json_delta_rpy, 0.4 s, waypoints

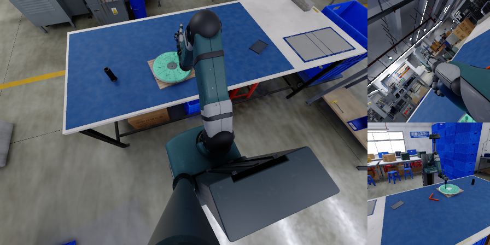R 763 -32 220, 85 52 4, 52 -85 4, 0, tips 66 95 79, 22 43 76, 5 43 77. Base. Camera -8 155 733, 34 -12 -93, -33 -95 0

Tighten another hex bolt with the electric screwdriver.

{"arm": {"position": {"x": 0.0, "y": 0.1, "z": -6.0}, "rotation": {"roll": 0.2, "pitch": -0.1, "yaw": 0.1}, "thumb": {"thumb_x": -2.2, "thumb_y": 0.8, "thumb_z": 0.1}, "index": {"index_x": -0.3, "index_y": 0.4, "index_z": -5.1}, "middle": {"middle_x": -0.6, "middle_y": 0.9, "middle_z": -6.7}}}
